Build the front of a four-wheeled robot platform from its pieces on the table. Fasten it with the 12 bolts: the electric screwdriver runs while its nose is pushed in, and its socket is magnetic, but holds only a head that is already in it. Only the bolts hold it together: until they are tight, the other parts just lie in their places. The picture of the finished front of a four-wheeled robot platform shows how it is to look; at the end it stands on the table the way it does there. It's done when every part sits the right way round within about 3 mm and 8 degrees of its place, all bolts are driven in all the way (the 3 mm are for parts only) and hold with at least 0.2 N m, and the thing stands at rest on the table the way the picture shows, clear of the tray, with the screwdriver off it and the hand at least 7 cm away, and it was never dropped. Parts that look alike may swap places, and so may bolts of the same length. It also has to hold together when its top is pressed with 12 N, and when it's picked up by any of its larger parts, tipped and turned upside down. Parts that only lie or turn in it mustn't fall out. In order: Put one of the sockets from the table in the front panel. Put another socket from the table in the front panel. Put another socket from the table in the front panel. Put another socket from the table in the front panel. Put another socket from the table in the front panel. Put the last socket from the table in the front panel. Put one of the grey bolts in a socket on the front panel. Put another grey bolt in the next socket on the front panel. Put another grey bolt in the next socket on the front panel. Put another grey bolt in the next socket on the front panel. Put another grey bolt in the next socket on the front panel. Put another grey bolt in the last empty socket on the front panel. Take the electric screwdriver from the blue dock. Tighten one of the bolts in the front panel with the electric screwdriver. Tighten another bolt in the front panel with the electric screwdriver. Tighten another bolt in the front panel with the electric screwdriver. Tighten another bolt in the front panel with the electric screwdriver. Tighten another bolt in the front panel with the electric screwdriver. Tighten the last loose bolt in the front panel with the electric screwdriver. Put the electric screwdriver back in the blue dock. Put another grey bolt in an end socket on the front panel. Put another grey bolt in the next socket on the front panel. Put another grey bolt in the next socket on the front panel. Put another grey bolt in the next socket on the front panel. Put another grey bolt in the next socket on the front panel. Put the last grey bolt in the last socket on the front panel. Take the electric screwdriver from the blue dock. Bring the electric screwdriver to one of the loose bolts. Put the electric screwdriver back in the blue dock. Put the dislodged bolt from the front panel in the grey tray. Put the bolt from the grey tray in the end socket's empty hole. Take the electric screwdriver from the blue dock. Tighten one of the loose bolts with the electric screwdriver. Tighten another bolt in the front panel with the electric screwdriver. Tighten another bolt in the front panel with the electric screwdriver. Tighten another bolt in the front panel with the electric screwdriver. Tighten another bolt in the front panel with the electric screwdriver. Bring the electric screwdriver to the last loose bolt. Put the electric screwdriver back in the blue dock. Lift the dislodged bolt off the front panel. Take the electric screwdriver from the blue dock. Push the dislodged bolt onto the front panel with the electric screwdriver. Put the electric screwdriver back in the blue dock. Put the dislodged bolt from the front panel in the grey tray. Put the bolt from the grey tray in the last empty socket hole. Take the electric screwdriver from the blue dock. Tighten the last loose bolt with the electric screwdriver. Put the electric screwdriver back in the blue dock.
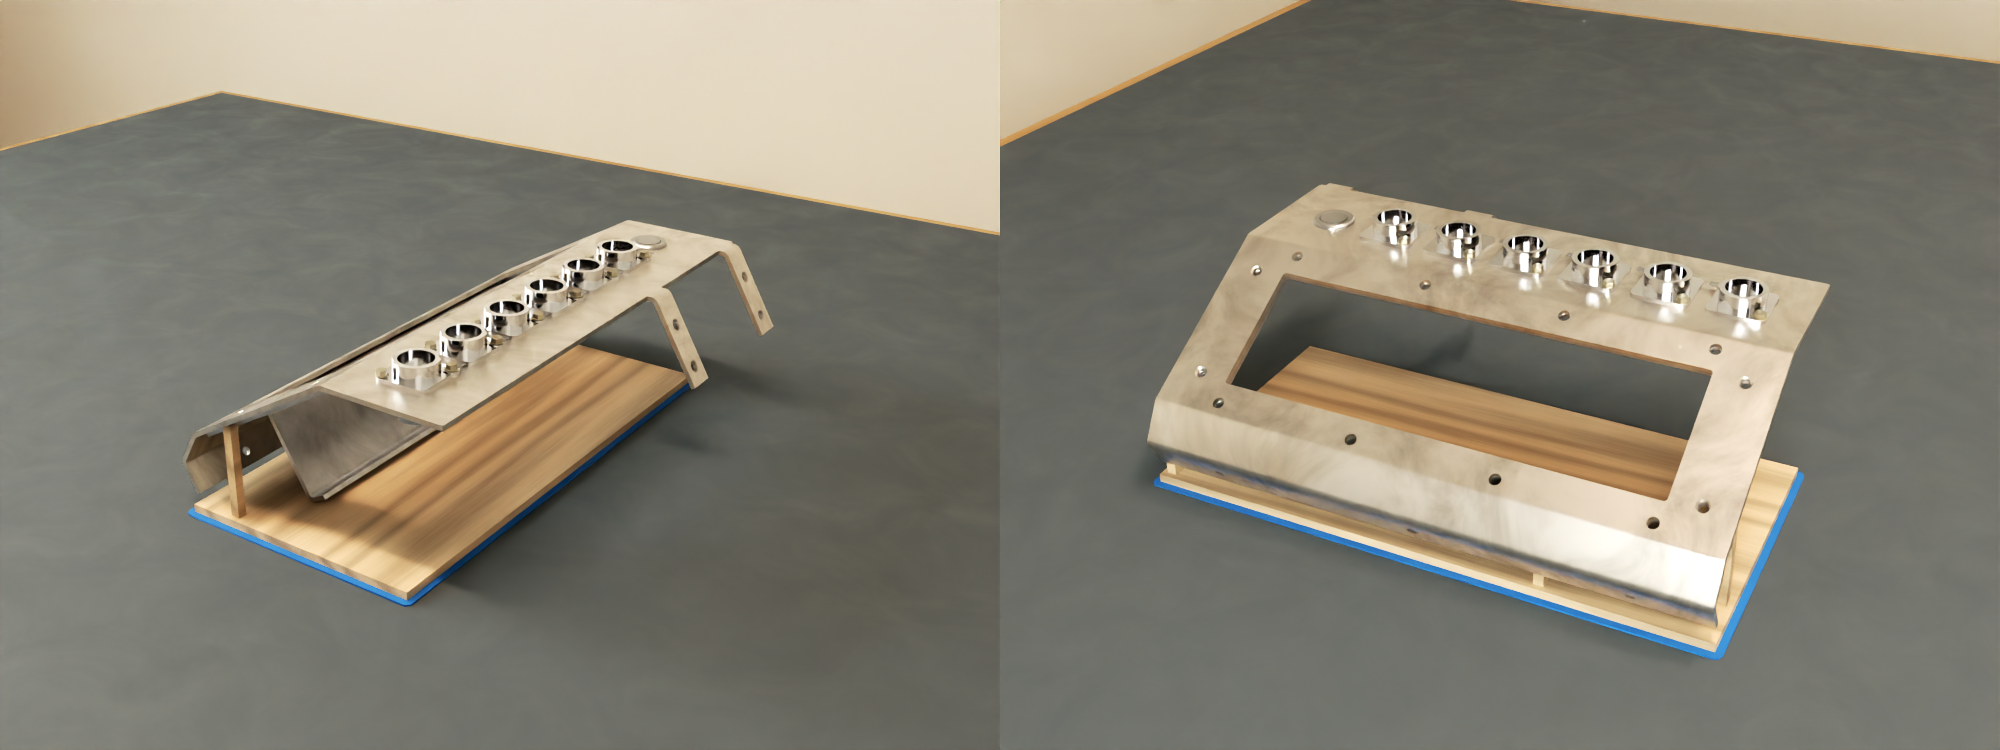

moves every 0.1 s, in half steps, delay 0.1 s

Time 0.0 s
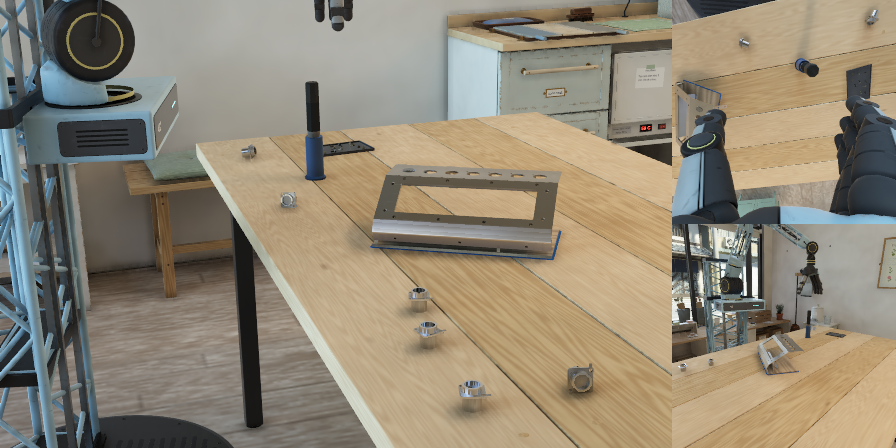C517 R500551773500600499497501600152t500408676i530590678m500590678r470590678e436429692

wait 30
Ri500502499r500502499
Ri500509496r500509496
Ri500517491r500517491
Ri500523488r500523488
Ri500520488r500520488
Ri500516489r500516489
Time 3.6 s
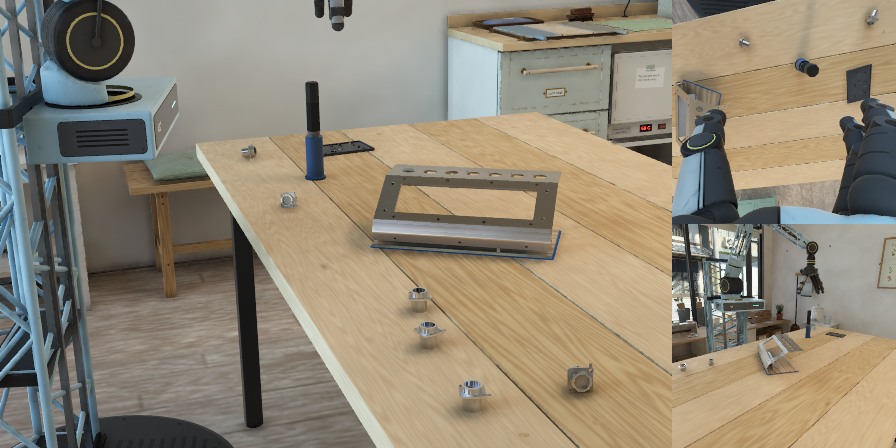C517 R500551773500600499497501600152t500407676i530611668m500590678r470611668e436429692

Ri500511491r500511491
hold
Ri500505496r500505496
Ri500503497r500503497
hold
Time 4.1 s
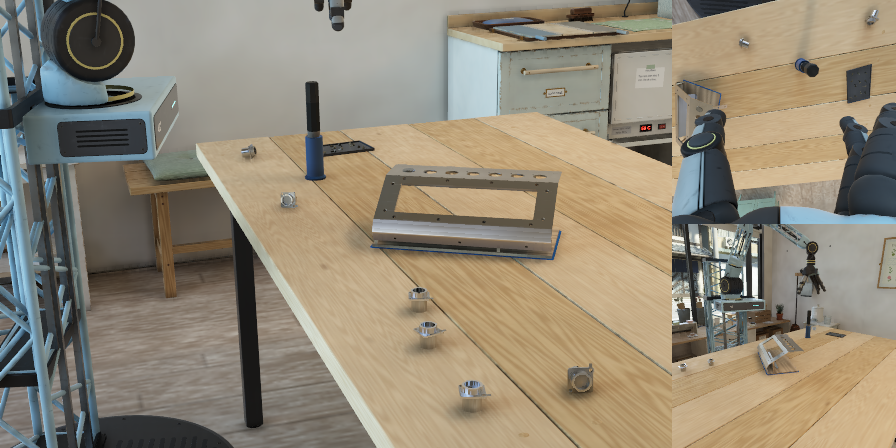C517 R500551773500600500497500600152t500407676i530623658m500590678r470623658e436429692

hold
hold
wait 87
R500510500e500510500
R500526500e500526500
R500542500e500542500
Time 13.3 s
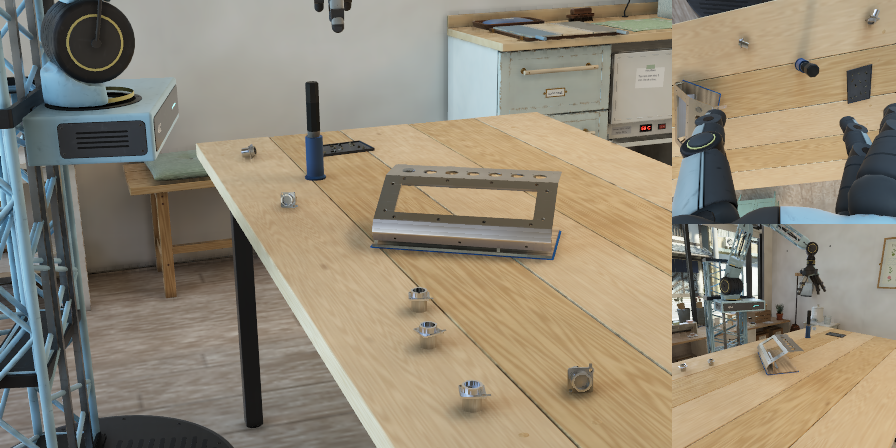C517 R500552773500600500497500600152t500407676i530625657m500590678r470625657e436430692

R500546500e498548499
R498542499e498546499
R498530499e498536499
R500514500
hold
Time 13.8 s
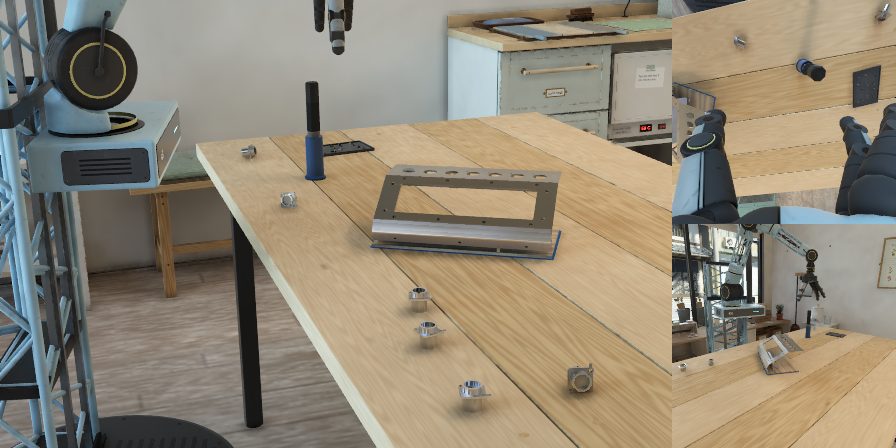C517 R500563773500600499497501600152t500407676i530625657m500590678r470625657e436441692

hold
hold
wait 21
R495500491t500504500m500497500
R485498477t500507500m500493500
R469512459500492500500t500510500m500490500
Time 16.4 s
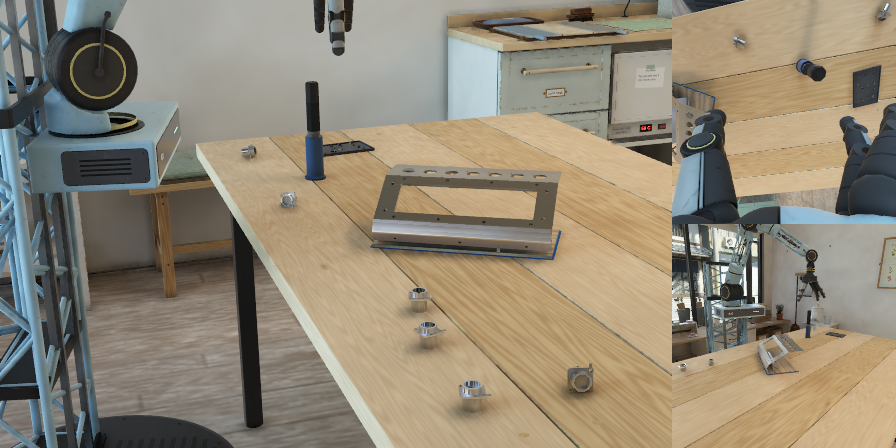C517 R499563773500600499497501600152t500408676i530625657m500590678r470625657e436441692

R458536444500478500500t500510499m500489499
R455554436500462500500t500510499m500490499
R453560437500452500500t500508500m500490500
R452560439500444500500t500507500m500490500
R449560439500438500500t500506500m500489500
